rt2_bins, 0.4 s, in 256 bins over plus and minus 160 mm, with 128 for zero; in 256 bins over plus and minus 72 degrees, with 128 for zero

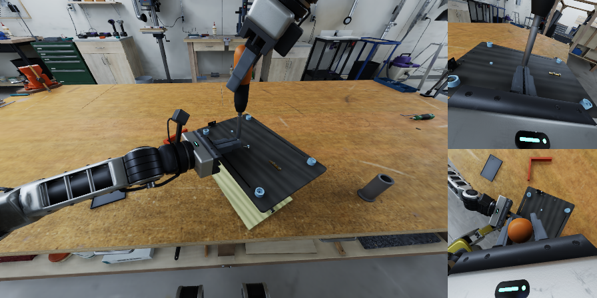R 427 -40 351, 21 44 -87, 90 -43 0, 34. L 417 -41 199, 48 -86 -16, -87 -49 1, 2. Base. Head -2 42. Camera 124 -3 445, 74 -3 -67, -3 -100 0

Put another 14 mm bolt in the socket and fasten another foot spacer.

0 128 128 125 128 128 128 198 128 127 127 123 125 128 254 128 128 128 128 128
